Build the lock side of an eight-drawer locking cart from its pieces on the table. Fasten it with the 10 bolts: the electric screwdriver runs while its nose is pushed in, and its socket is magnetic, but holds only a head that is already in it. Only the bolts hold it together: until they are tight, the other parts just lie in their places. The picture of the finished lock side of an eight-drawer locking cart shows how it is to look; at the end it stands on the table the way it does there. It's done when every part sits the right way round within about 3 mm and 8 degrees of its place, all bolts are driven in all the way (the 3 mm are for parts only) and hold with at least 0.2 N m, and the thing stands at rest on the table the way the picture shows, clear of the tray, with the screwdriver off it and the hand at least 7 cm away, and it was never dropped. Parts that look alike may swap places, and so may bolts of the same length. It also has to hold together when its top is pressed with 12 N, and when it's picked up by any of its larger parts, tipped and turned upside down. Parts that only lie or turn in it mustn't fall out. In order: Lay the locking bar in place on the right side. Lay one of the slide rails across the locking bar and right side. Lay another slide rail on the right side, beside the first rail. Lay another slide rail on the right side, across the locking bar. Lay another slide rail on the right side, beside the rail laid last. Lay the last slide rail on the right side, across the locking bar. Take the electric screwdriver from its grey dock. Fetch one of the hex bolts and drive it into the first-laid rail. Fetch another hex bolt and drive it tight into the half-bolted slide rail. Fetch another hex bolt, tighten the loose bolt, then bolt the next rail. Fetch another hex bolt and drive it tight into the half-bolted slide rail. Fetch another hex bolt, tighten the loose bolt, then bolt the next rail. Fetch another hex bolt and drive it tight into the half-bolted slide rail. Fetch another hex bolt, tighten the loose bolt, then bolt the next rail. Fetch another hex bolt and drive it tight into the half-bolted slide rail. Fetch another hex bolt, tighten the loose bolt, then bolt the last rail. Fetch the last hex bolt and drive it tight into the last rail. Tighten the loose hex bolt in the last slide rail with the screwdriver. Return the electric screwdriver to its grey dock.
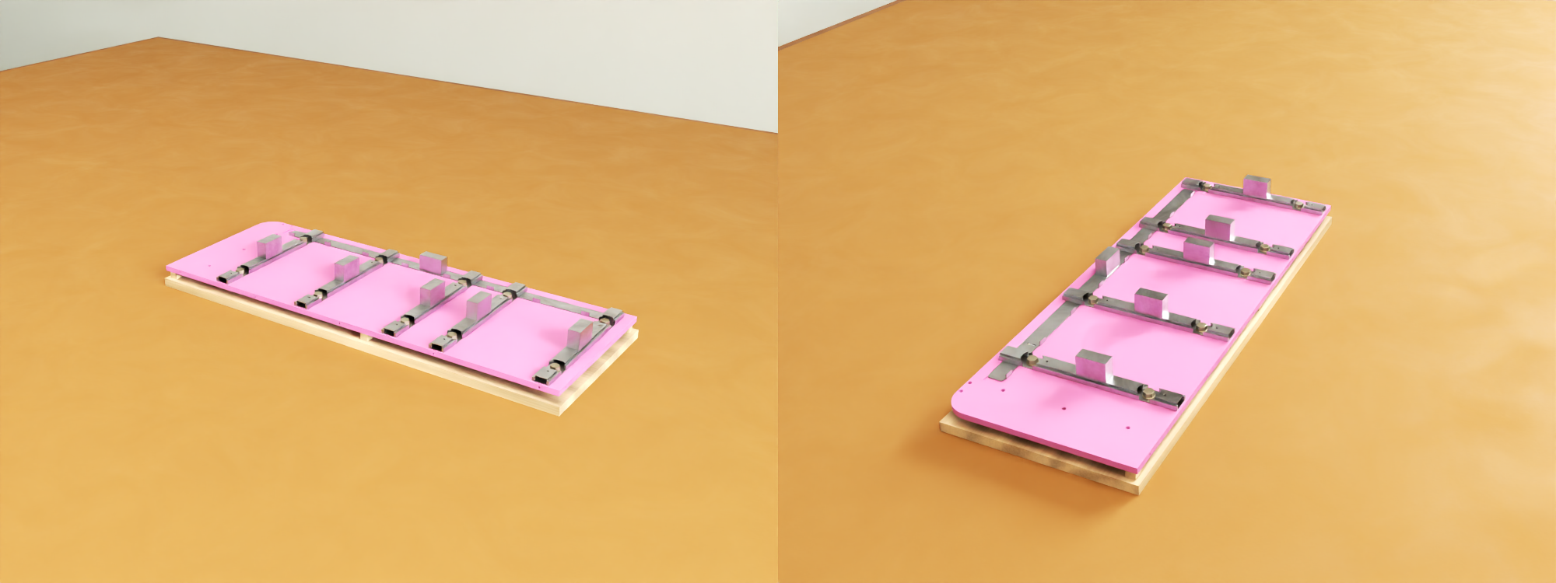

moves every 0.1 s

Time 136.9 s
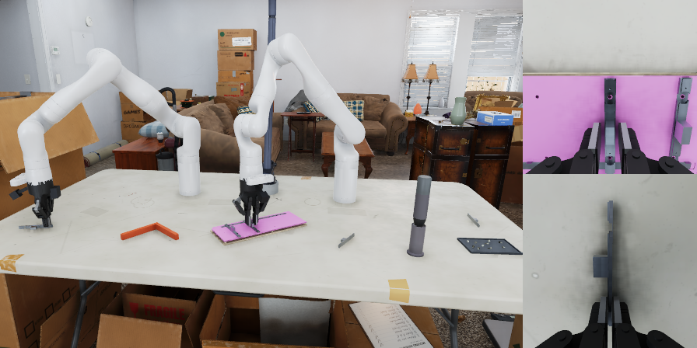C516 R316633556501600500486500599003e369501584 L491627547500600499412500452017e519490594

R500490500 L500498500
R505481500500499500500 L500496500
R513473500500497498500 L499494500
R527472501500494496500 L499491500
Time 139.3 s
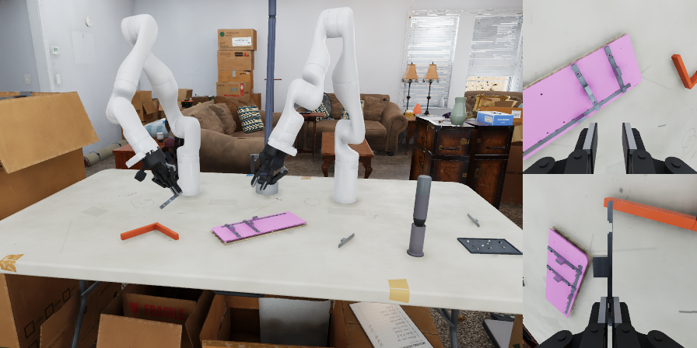C516 R432603557556582493431552551003e394473607 L497594546455589506411455494024e561469590

R555494502492491492500 L504487498498507509500
R554495501491491492500 L503488498498507509500
R553496500491491492500 L502489499498506508500
R552495499491492492500 L501491500498506508500
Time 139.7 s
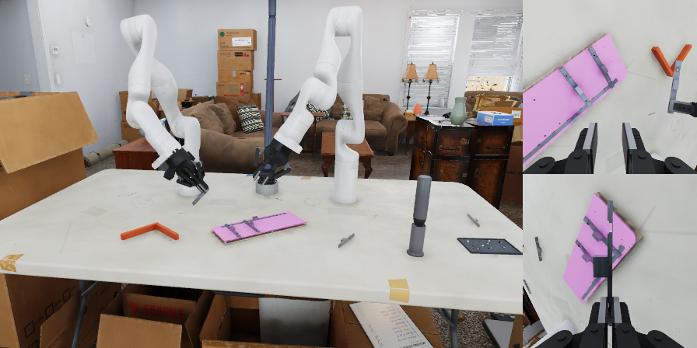C516 R455601558566575491431564534003e394474605 L498589545445583508417445504024e568467589

R553494500491492492500 L500493501498505507500
R553494500490492492500 L499498500499504506500
R553495499490493492500e495513480 L496501500499503505500
R547495498491494493500 L496505500499502503500
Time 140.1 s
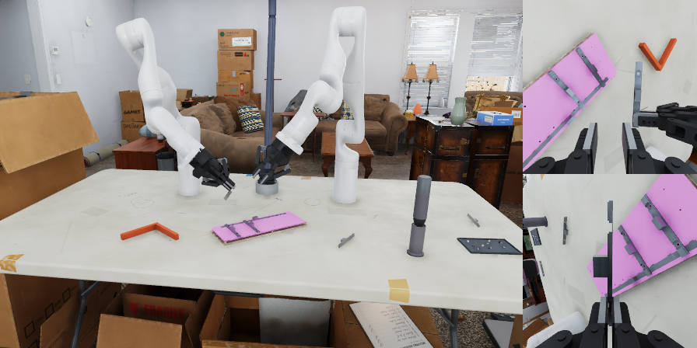C516 R477598558574566490436575517003e392478598 L497589545439579509422439510024e571468586

R539496499493495495500 L494505501
R527498500495497496500 L496504500
R518499501496498497500 L497502500
R509500500
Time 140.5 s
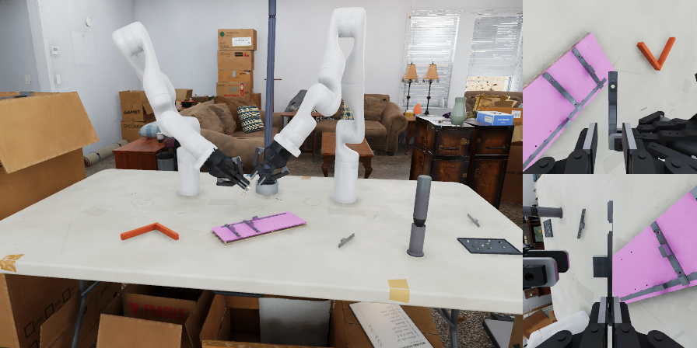C516 R487597558578562489439578508003e391482592 L495590545439579509422438511024e570469585

hold
hold
hold
hold
L500500500
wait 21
L498503500
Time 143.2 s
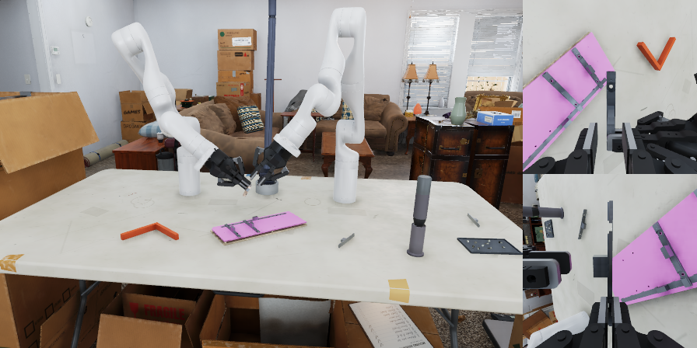C516 R487598558578562489439579508003e391482591 L495590545439579509422438511024e570469585

L495506500
L491511501
L489513501500500501500
L489512502
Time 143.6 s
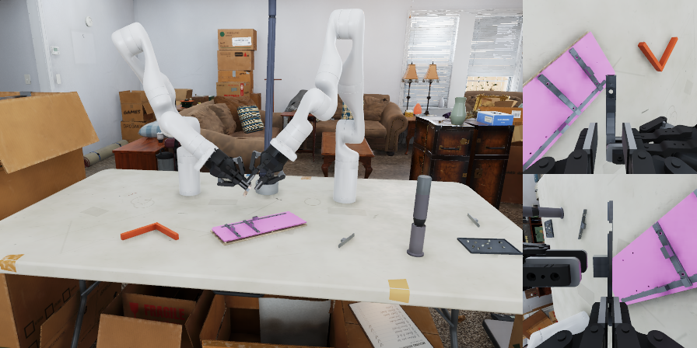C516 R487598558578562489439579509003e391482591 L492594546439578509422438511024e568471581

L492509501
L495505501
hold
hold
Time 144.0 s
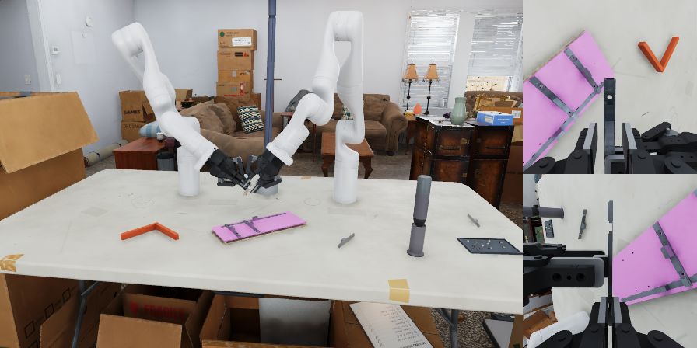C516 R487598558578562489439579508003e391482591 L490597546438578509423438511024e566472579

hold
L500500499500500500476
hold
L500500500
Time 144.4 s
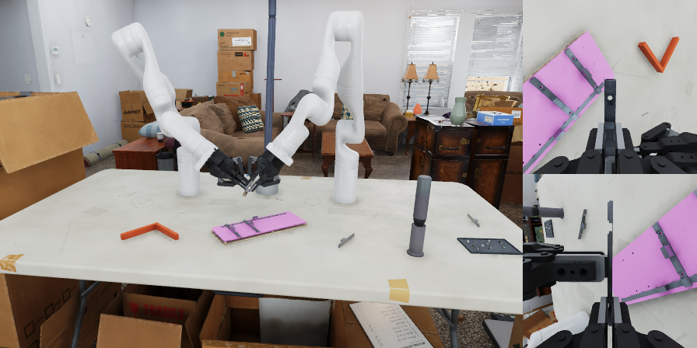C516 R487598558578562489439579509003e391482591 L490597546438578509423438511007e566472579

hold
hold
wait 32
R500500500500500500514
hold
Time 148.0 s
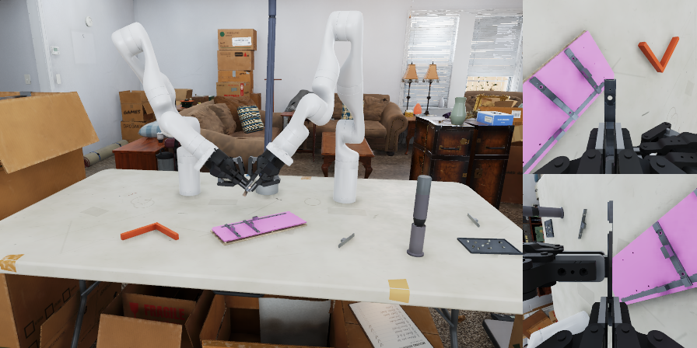C516 R487598558578562489439579508003e391482591 L490597546438578509422438511006e566472579

hold
hold
R500499501
R497497501
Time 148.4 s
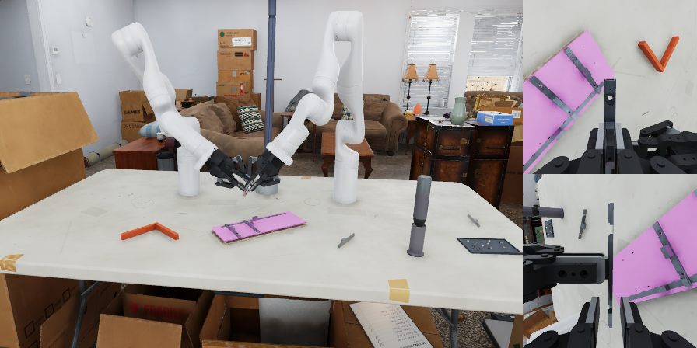C516 R487597558578562489439579508020e391482591 L490597546438578509423438511006e566472579

R492493501 L501499499
R484488501 L504495499
R479485500500500502504 L507493500501499498500e499495510
R478487494501500507500e524477528 L511497502502496494500
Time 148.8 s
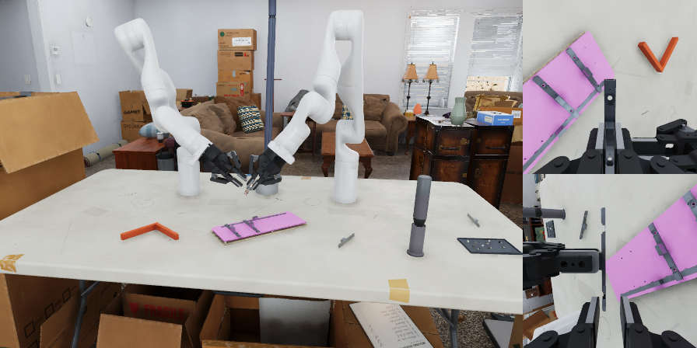C516 R482593558577563489438578509020e392477599 L492595546439579509422438510006e567471581

R481489488501500510500e539476525 L512504505504493490500e484495520
R486492485502499511500 L512510506504491487500
R491496486502499511500 L510514507504489486500e473499521
R495498488501500510500 L509516507504488485500e468501521
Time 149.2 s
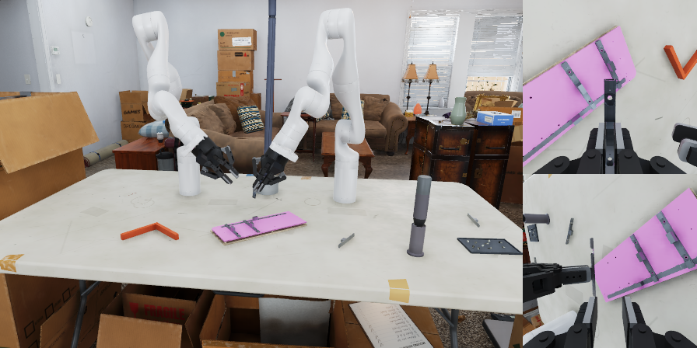C516 R475590553568573491428568510024e405470606 L496598548451587507413451496006e559470588

R497498491501500507500 L509517508504488484500e466503521
R498499494501500505500 L509518508502488484500e465505521
R499500496500500504500 L509519508502488484500e463508522
R499500497 L509520508501487484500e458512524
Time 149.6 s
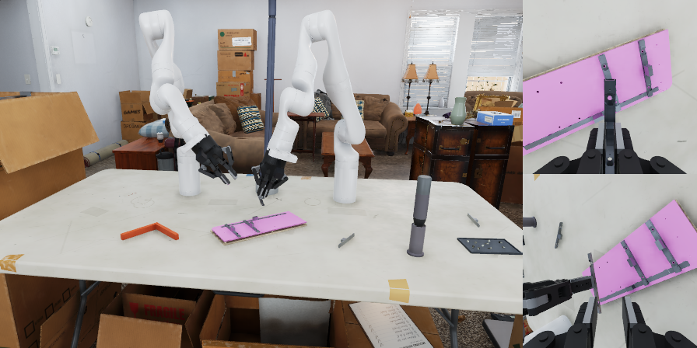C516 R474589550562578492423563511024e409469607 L500605551467594505407469481006e546471597

L510521507501485483500e453516526
L510523507500485483500e451521526
L510527507499486484500
L509530506498489486500
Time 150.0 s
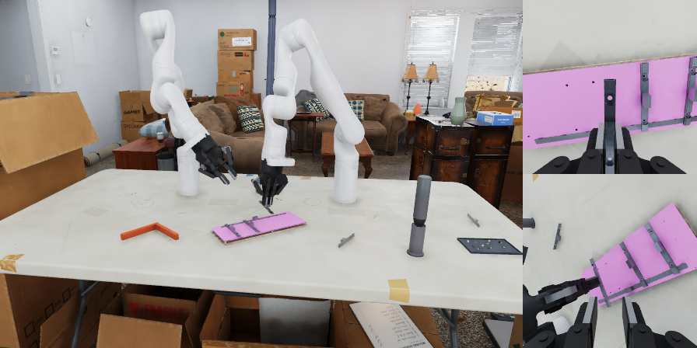C516 R474589550561579491422562511024e410469607 L504613554489599501408490461006e528479606

L506530505499492491500
L503525503499496496500
L501519501
L501513500500500500500
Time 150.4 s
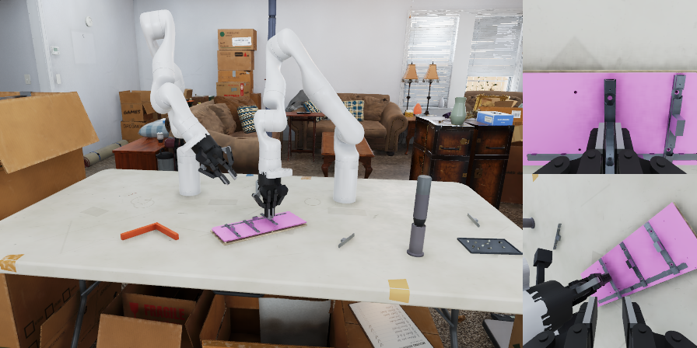C516 R474589550561579491422562511024e410469607 L506625556500600499412499452006e518486607

hold
L500501500
hold
hold
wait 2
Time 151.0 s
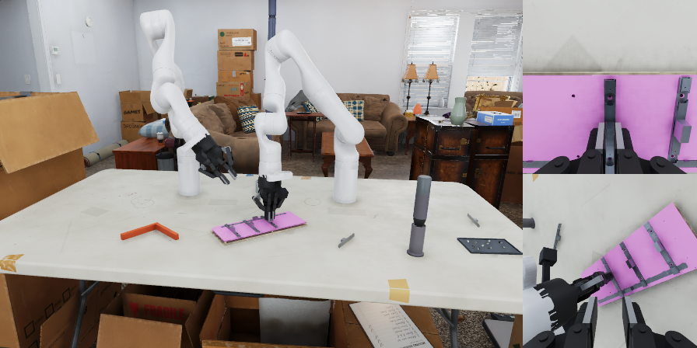C516 R474589550561579491422562511024e410469607 L507627556500600499412499452006e518487606

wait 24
L500501499
L500502499500500499500
L501502499
L500501500
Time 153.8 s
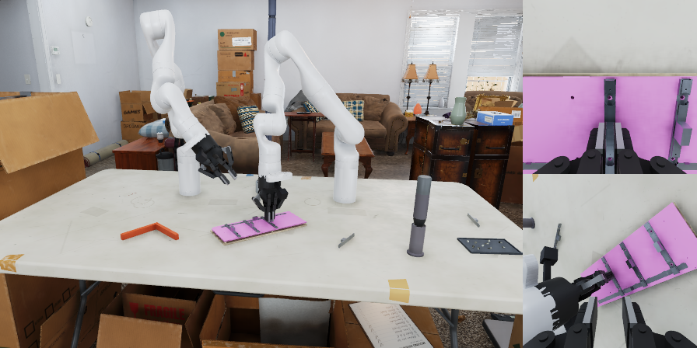C516 R474589550561579491422562511024e410469607 L507627555501600499412500452006e517488606

L500501500
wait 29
L501501500
L502501501
hold
L500501500
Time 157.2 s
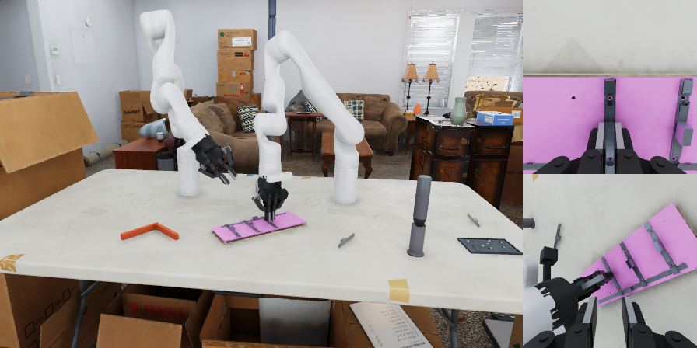C516 R474589550561579491422562511024e410469607 L507628555500600499412500452006e517487606

hold
hold
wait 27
L500501500500500500514
L500501500500500500510
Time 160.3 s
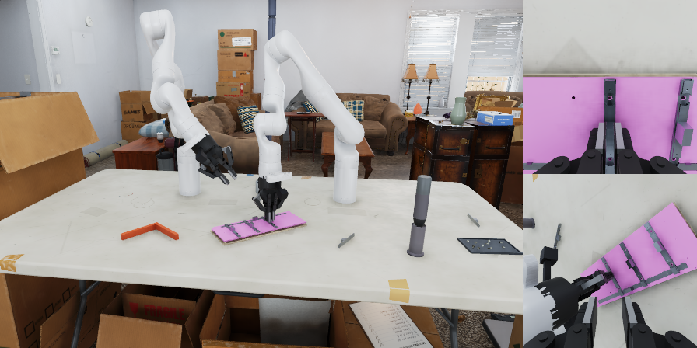C516 R474589550561579491422562511024e410469607 L507628555501600499412500452006e517487606

hold
hold
hold
hold
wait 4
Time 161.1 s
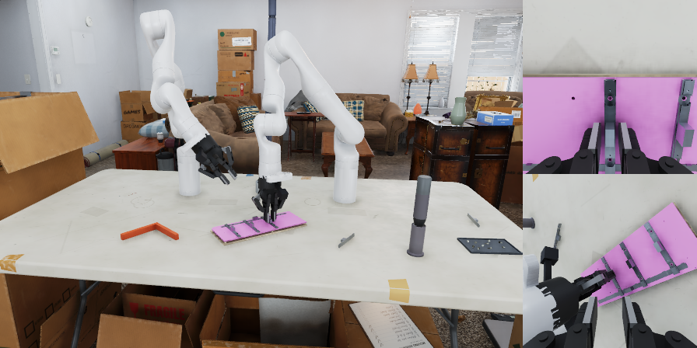C516 R474589550561579491422562511024e410469607 L507628555501600499412500452017e517488605

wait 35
L500496500
L500490500
L504481499500502500500
L511476497500505500500
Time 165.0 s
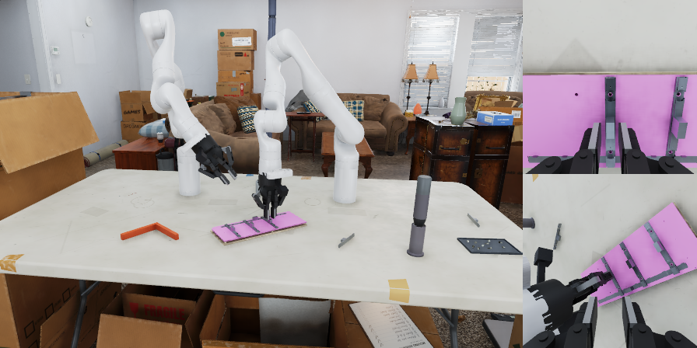C516 R474589550561579491422562511024e410469607 L507624555501600499412500453017e519485607

L523476493500511500500
L534481491500517500503
L543487487500521500500e536481480
L547492485501524500500e544481471
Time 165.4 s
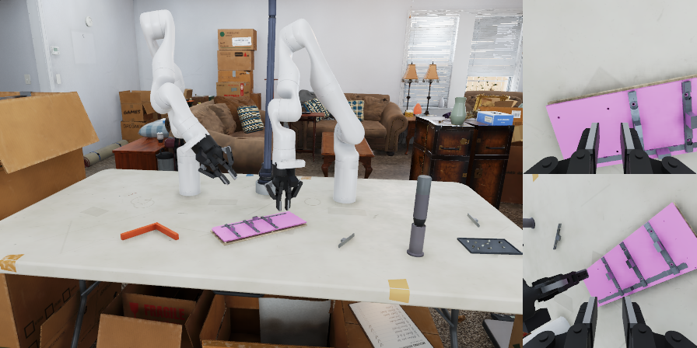C516 R474589550561579491422562511024e410469607 L520616552500600499403500474019e532477603

L548496484500525500500e549484467
L547498485500524500500e549487469
L546500486500523500500e547490473
L545500486500523500500e546493476
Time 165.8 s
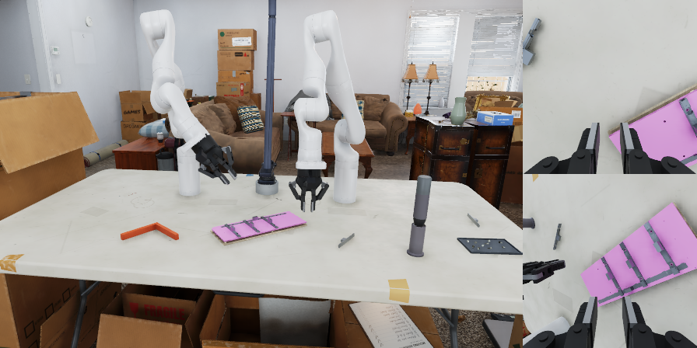C516 R474589550561579491422562511024e410469607 L540615545500600500400500509020e552471590

L544501487500522500500e545495478
L543502486500522500500e544498479
L543504486500521500500e544500480
L541507487500520500500e542503480
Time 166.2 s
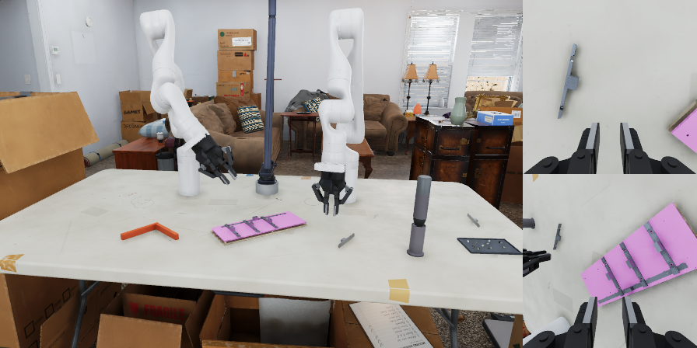C516 R474589550561579491422562511024e410469607 L557616539500600499409500541020e570470581

L539511488501519500500
L531514491501515501500
L523515494500511501500
L513515497500506500500
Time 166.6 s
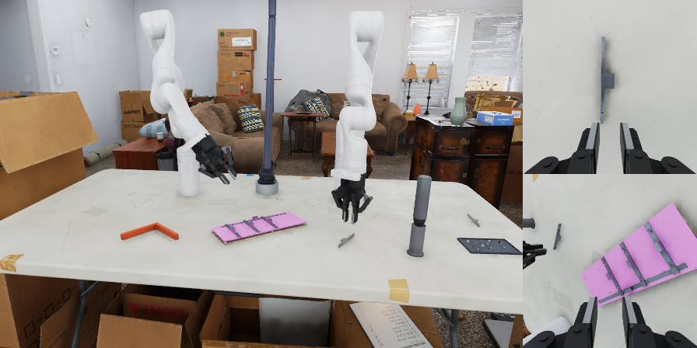C516 R474589550561579491422562511024e410469607 L570621535499600500421499561020e581473573

L505513498
L501508499
hold
hold
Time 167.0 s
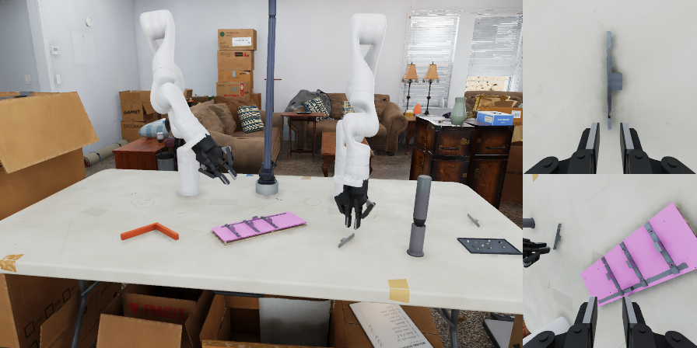C516 R474589550561579491422562511024e410469607 L572625534500600501422499562020e582475570

hold
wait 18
L500502500
L500506500
L500512500
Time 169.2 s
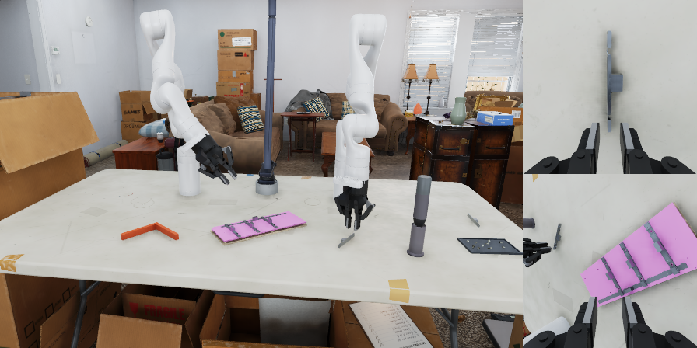C516 R474589550561579491422562511024e410469607 L572626534500600500422499562020e581475569

L500516499
L499515499
L499512499
L499508500499500500500
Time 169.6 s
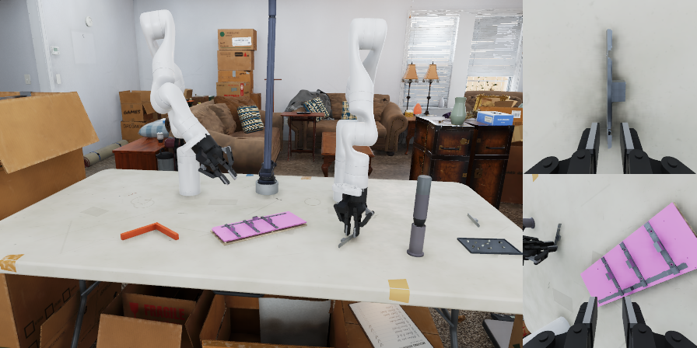C516 R474589550561579491422562511024e410469607 L571632534500600500422499562020e580479564

hold
hold
hold
L500499499500500500480
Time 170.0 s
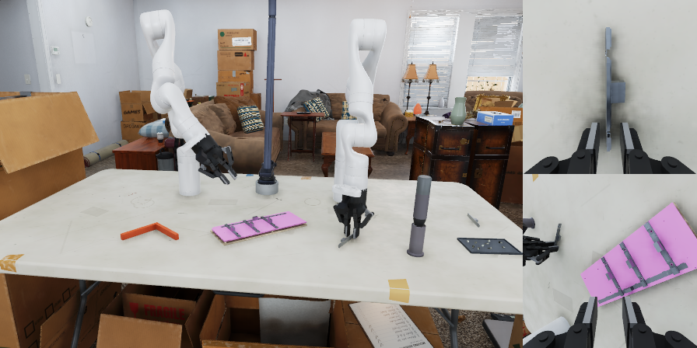C516 R474589550561579491422562511024e410469607 L571632534500600500422500562020e580480563

hold
L500500499
hold
hold
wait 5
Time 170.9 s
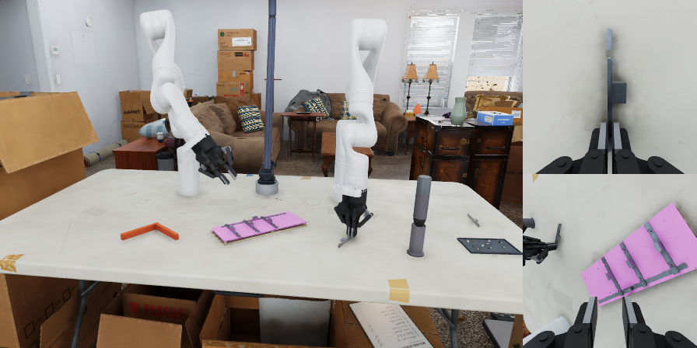C516 R474589550561579491422562511024e410469607 L571632534500600500422500562003e580480563

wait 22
L500499500
R501500500 L500495500
R502499500 L499488500
R504499500 L495479500500499502500
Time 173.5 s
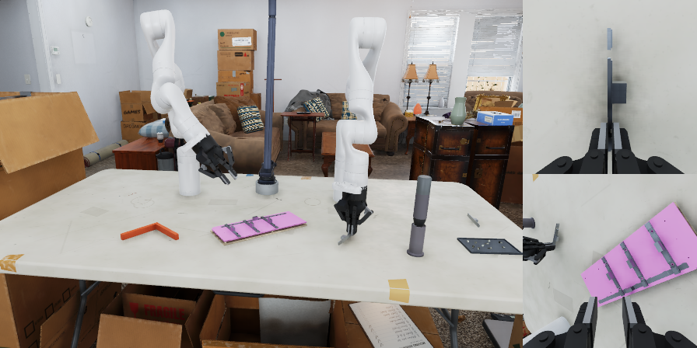C516 R475589550561579491422562511024e410469607 L571629534499600500422500562003e580478565

R506498500 L489472502501497505500
R507497500 L477468505502495509500
R509496500 L466469509503493512500
R511496499 L458473512504491515500
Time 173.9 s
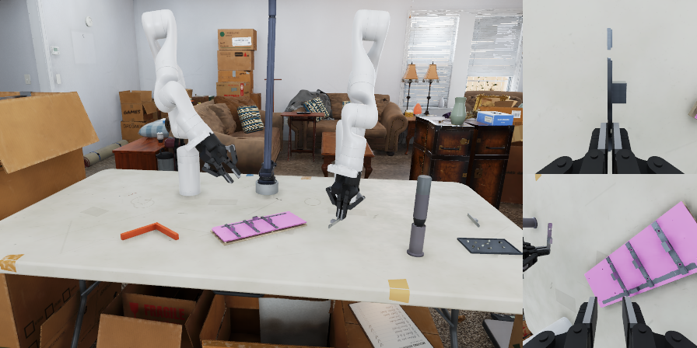C516 R478588550561579491422562511024e411469608 L560616537487599502418488555003e586472575

R513496499 L454477513505490518500
R515496498 L451480514506490520500
R517495497 L450481515506490520500
R518496496 L450483516507489520500
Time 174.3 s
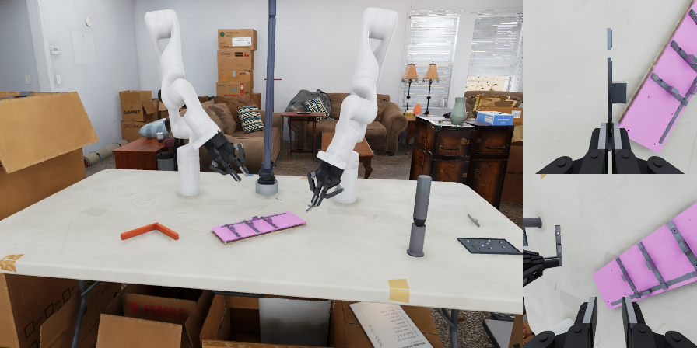C516 R484586549561579491422562511024e414469607 L543609542464593505416466543003e593470579

R517498496 L450484516508490520500
R515501497 L449485515509490520500
R512503498500500500500 L449486514510491520500
R509506500 L451489514510491519500
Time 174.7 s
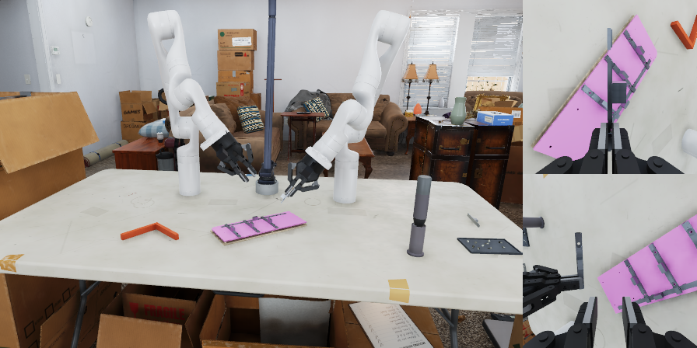C516 R490587547561579491422561511024e417469605 L519602549438578510426438524003e601474574

R507506499 L456490513509492517500
R506506500 L463491512508494515500
R504505500 L472493509506495512500
R501504500 L481496506505497508500
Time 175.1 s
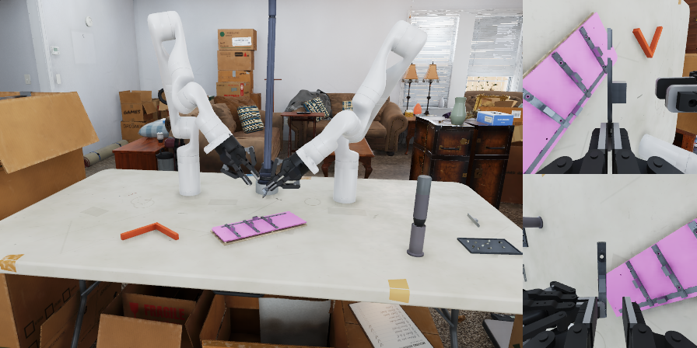C516 R492589547561579491422561511024e417470602 L505599554424564511437423511003e610484562

R501502500 L488498504503498505500
hold
hold
L500500500
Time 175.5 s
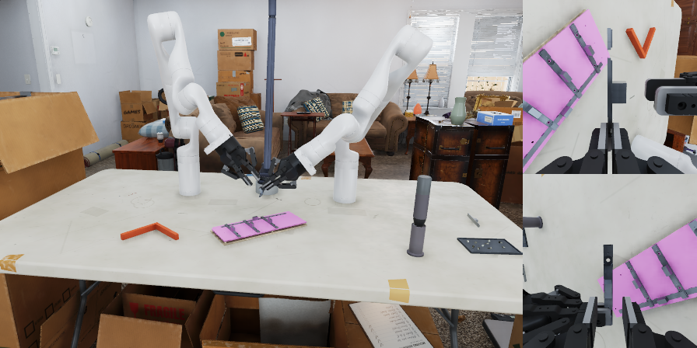C516 R493590547561579491422562511024e417471602 L503598554422562511439421509003e613488558

hold
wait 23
R501501499
R503504499
R506508499
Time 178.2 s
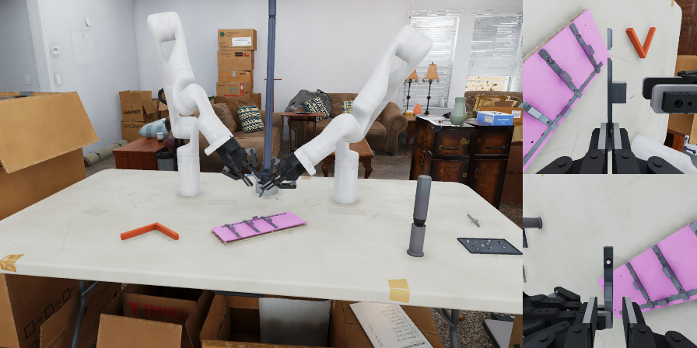C516 R493590547561579491422562511024e417471601 L503598554422562511439421509003e613488558

R510511499
R511513498
R509511498
R505507498
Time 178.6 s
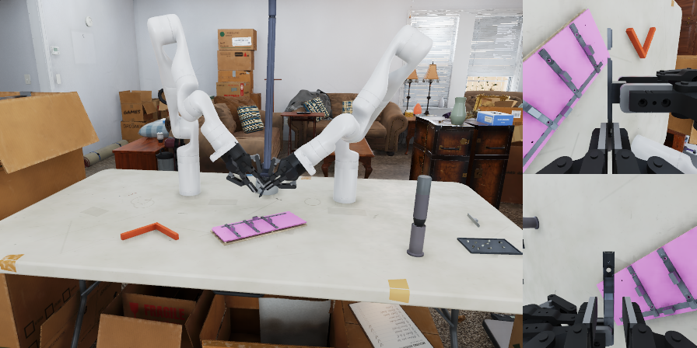C516 R497595546561579491422562511024e419474596 L503598554422562511439421509003e613488558

hold
hold
R500500500500500499476
hold
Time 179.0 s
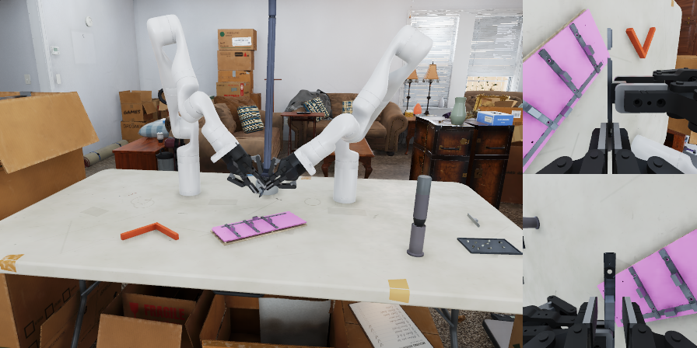C516 R498596546561578491422562511016e418474595 L503598554422562511439421509003e613488558

hold
hold
hold
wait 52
L500500500500500500514
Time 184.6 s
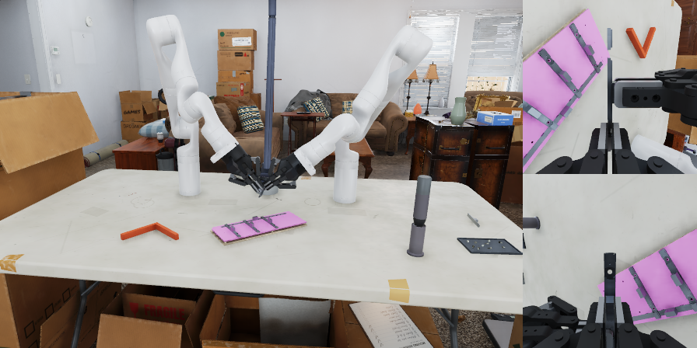C516 R498596546562578491423562511007e418475595 L503598554422562511439421509003e613488558

hold
hold
hold
L501499500
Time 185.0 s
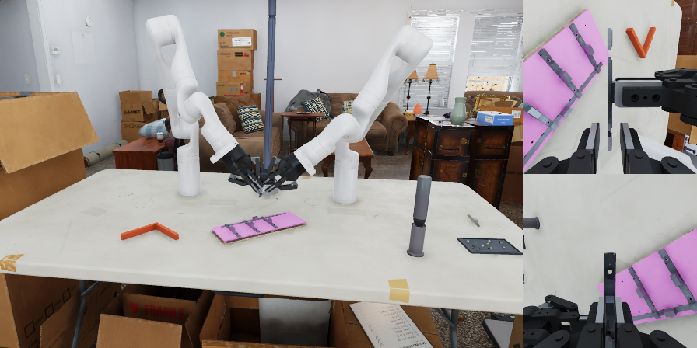C516 R497596546562578491422562511007e418475595 L503599554422562511439421509020e613488558

L504496500
R500499500 L509493499
R497496501499500501500 L518490498502498499500
R495493502499499502500 L528488496504496498500
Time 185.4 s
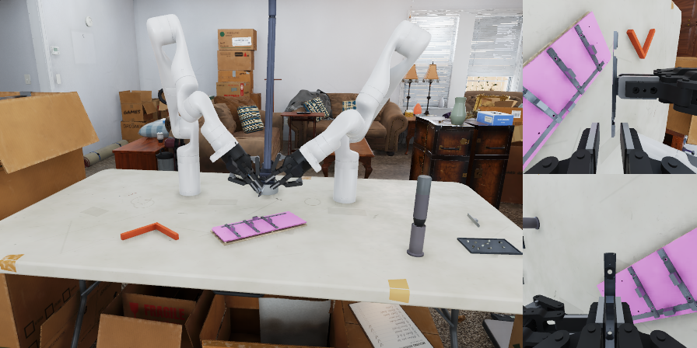C516 R497595546561579491422562510007e418474596 L509595553422562511438422506020e613484564

R499497505498495506500 L539490494508493496500
R505504509496491512500 L547494492512490494500
R512513513495488516500 L551499492515487492500
R517518513494486519500 L550502494517485491500
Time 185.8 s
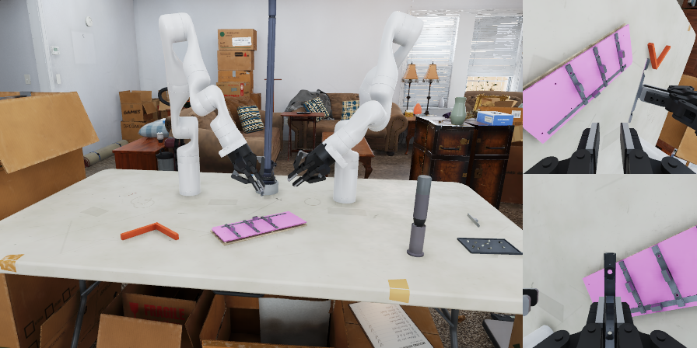C516 R499598550548587494412548496007e427472600 L528593550427567510432429483020e613474578

R520523514494484520500 L549504494517484491500
R522524515495483521500 L550505492517483490500
R522524515496482521500 L552506491517482490500
R522525515497481522500 L552506492517482489500
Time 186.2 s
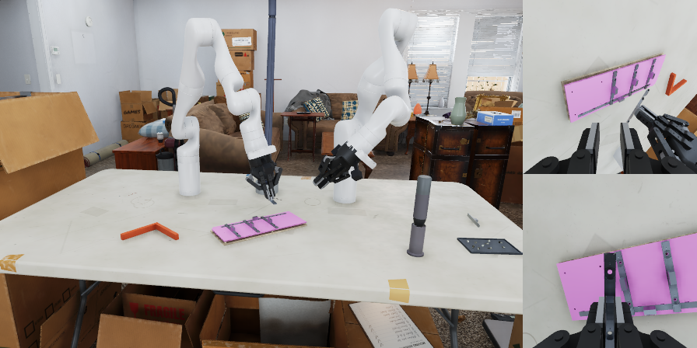C516 R507606556526596498407525474007e449475600 L546595548433573509432443454020e610471584

R520527514498482520500 L553506492516481489500
R517530512500485518500 L553506493516480489500
R512530508500489513500 L553506494516479490500
R507528505500493507500 L551506495515479490500
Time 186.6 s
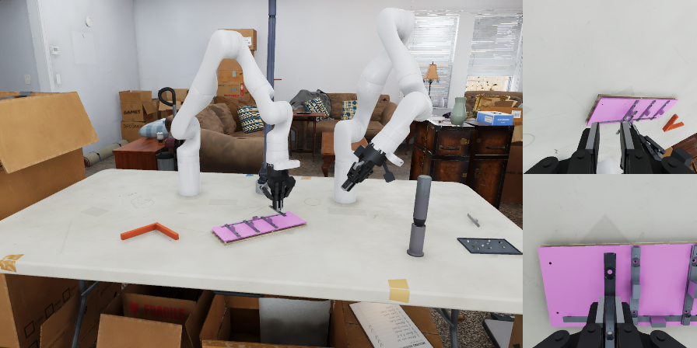C516 R514620561501600500412501453007e470485599 L571597545442581508446469422020e609470586

R503523502 L550507496514478490500
R501518502500499501500 L551508496513478489500
R501511502 L552508497513478490500
L552509499513477490500
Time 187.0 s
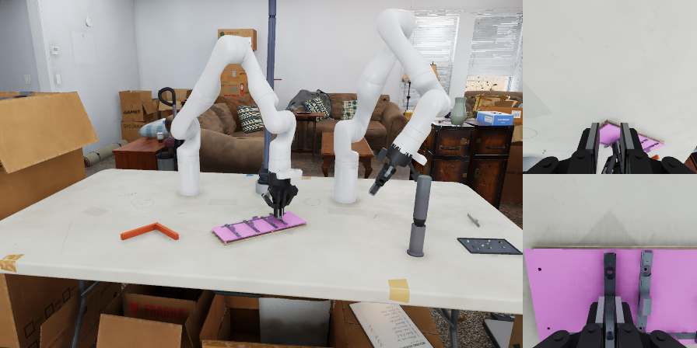C516 R515626561499600500412500452007e475489597 L592600543452588506472491405020e610470586

L553510500512477490500
R500500500 L553510501511477490500e507504494
L553511503510476490500
L552510504509476490500
